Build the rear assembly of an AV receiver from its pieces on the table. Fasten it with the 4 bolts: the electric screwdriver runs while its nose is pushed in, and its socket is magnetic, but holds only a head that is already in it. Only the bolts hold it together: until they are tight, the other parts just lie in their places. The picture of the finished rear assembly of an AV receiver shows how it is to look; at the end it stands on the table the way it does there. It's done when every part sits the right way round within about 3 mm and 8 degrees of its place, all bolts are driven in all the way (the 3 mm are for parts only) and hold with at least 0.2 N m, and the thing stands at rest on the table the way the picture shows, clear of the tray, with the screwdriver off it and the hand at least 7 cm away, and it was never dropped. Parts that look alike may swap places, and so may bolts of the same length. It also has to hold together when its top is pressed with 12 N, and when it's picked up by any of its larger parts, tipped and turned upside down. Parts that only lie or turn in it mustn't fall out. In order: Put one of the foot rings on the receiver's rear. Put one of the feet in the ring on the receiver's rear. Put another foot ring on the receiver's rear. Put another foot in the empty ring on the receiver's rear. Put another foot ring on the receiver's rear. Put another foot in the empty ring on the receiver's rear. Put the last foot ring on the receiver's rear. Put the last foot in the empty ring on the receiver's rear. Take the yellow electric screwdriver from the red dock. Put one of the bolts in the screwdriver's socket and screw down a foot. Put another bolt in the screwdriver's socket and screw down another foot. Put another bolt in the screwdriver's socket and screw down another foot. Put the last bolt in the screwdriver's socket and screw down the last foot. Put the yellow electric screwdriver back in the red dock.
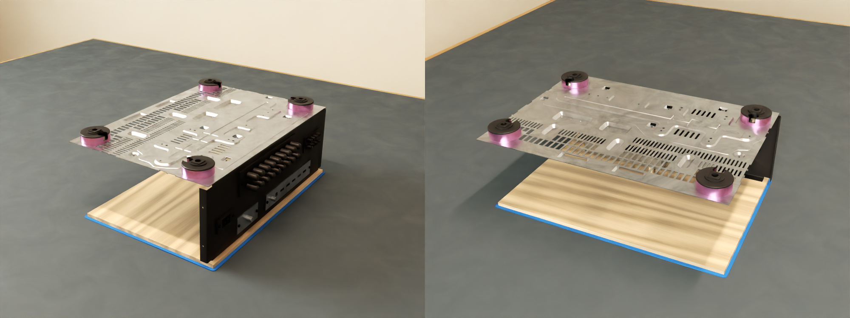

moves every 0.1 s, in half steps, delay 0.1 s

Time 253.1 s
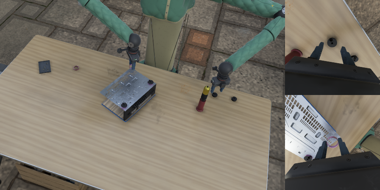C552 R507860591500600500466500594036e413737643 L649885566499600501597501523057e739774636

hold
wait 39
R499500502
R499514502
R499528502502500501500
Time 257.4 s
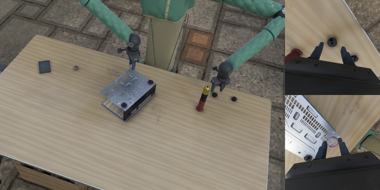C552 R507860591500600500466500594036e413737643 L649885566499600501597501523057e739774636

R499534502
R500530500
R498520499
R497510501
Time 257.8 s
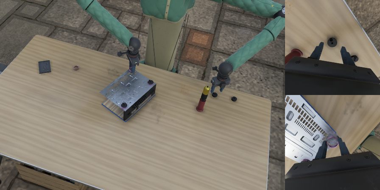C552 R507867591499600502466498594036e414742641 L649885566499600501597501523057e739774636

hold
hold
hold
hold
